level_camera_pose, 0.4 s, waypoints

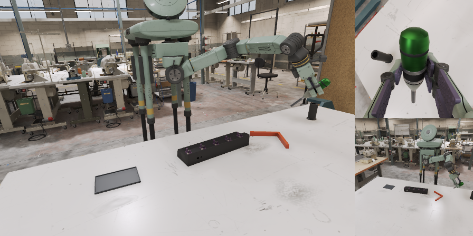R 613 220 894, 58 82 6, -32 29 -90, 37. Base. Camera 429, -2 34 94, 100 6 0
R653555474558582506468529410037 B500500500

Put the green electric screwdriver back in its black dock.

R664550489568567530512530405020
